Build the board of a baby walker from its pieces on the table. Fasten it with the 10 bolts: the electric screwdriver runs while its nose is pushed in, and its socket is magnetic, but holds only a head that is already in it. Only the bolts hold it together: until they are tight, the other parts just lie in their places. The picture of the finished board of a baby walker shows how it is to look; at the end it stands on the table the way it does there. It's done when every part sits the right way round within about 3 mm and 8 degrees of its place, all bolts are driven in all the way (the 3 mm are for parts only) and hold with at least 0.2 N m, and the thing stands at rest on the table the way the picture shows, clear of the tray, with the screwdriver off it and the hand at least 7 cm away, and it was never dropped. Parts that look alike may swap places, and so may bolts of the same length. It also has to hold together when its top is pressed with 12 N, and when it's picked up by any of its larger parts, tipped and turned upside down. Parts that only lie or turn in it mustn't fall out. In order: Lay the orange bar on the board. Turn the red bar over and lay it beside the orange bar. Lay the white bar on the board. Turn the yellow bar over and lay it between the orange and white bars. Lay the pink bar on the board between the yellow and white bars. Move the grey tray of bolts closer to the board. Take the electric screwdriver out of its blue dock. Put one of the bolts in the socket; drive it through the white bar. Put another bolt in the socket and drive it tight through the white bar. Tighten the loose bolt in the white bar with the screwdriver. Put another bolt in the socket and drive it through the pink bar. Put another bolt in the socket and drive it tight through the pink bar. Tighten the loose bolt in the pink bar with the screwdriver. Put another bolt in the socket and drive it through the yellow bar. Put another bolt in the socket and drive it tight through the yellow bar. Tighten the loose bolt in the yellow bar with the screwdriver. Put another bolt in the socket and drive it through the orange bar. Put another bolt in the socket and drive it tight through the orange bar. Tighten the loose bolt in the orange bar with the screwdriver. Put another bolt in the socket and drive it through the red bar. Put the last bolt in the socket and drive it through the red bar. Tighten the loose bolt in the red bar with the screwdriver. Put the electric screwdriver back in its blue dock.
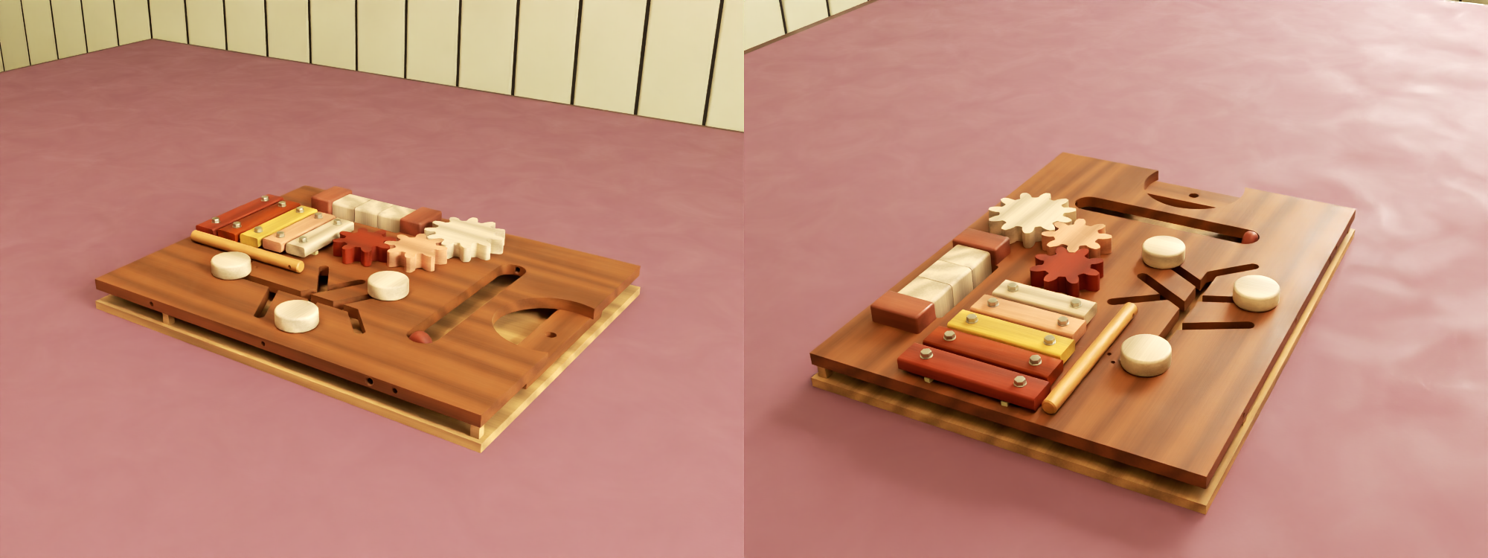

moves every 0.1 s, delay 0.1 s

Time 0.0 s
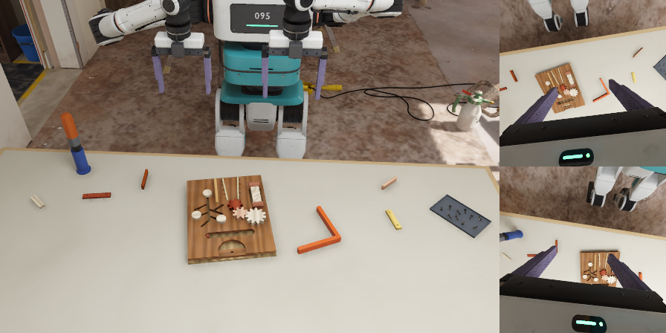C541 R455669531500600500600500495128e395634562 L530655501500600499600500495128e593604539

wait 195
B500500499
R498500501 L498500500 B500500492
R493500504500502500500 L491500499500502500500 B500500479
R486500509500504500500 L482500498500504500500 B500500463
R482500513500506500500 L475500499500506500500 B500500450
R482500515500506500500 L474500500500506500500 B500500440
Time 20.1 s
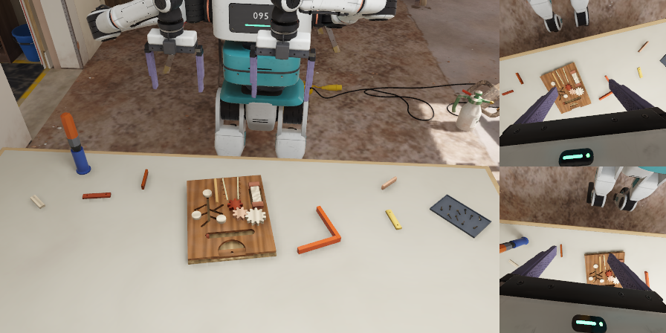C541 R444669539500600500598500483128e386634580 L515655500499600500599501483128e578604530

R486500514500505500500 L478500501499505500500 B500500433
R490500511500504500500 L483500502499504500500 B500500429
R494500508500503500500 L489500502500503500500 B500500430
B500500435
R502500498501499500500 L503500499500499500500 B500500442
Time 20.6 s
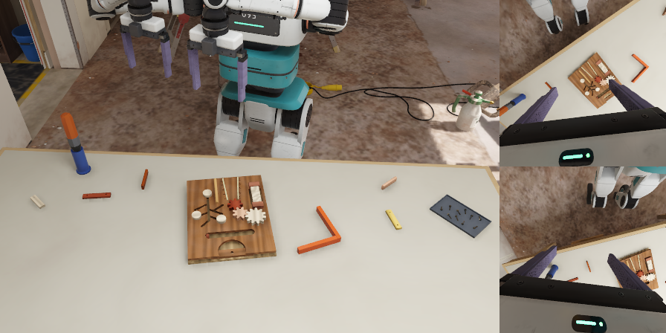C541 R420669567500600499587499451128e378635622 L475655507500600500587500451128e545604519

R505500492501497500500 L510500496499497501500 B500500453
R507500487500496500500 L515500493499496501500 B500500466
R509500482500495500500 L520500491500495500500 B500500481
R510500480500495500500 L524500490501494500500 B504500494
R511500481500495500500 L523500491501495500500 B515500500
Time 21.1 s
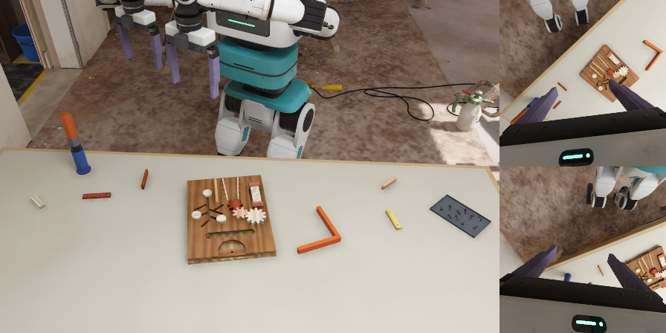C541 R416669574501600500583499445128e380635627 L467655510500600499584500445128e541604512

R508500484500496500500 L517500493500496500500 B531500501
R502501490500497500500 L507502495 B542500500
R499502495 L501502496 B542500500
B533500499
L502498502500499500500 B516500500
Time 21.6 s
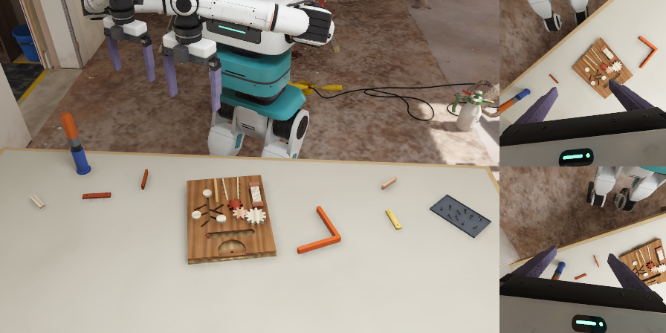C541 R410669552501600500586500450128e371635606 L464655491500600500586500450128e537604495

R503498501 L503498502 B503500506
R505498497500499500500 L508498500500498500500e508497500 B498500518
R508499489500496500500 L516499496500497500500 B498500533
R512501481500494501500 L522501492500495500500 B499500548
R514501481500494501500 L525501493500494500500 B500500559
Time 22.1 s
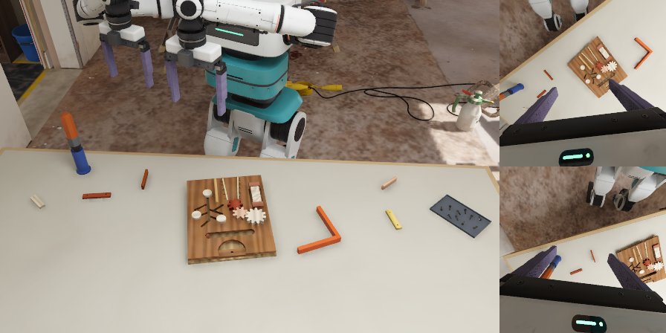C541 R416669541501600500592499460128e374634588 L476655487500600500592500460128e552604498

R514499484500495500500 L524500496500495501500 B501500566
R511500489500496500500 L518500499500496500500 B501500569
R508500493499497500500 L511500500500497500500 B500500570
R503500497 L505500501 B500500567
R499500501 L499499501 B500500560
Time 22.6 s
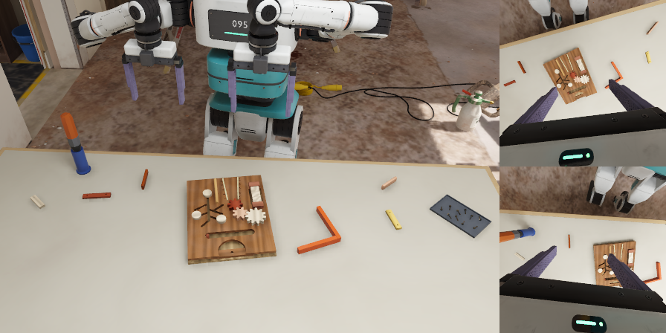C541 R442669515500600500600500492128e387634549 L517655484499600499600501492128e586605515

R494500504500502500500 L492499499501502499500 B500500550
R488500506500504500500 L485500498501503499500 B500500538
R484500508500505500500 L480500497500505500500 B500500524
R481500511500506500500 L476500495500506500500
R480500512500506500500 L475500495500506500500
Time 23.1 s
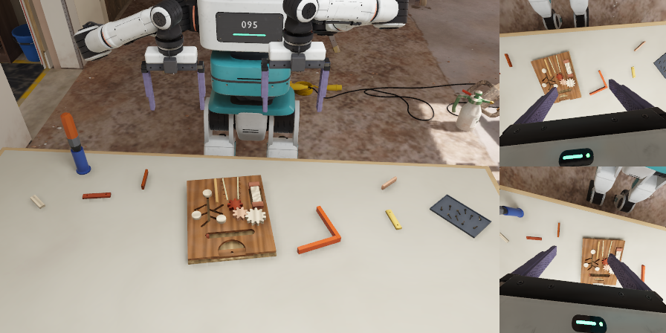C541 R451669510500600500600500501128e390634539 L528655485499600500600501502128e589605523

R483500509500504499500 L479500497499505500500
R491500505500502500500 L488500498
R498500503500501500500 L496500499500501500500
R500500501
hold
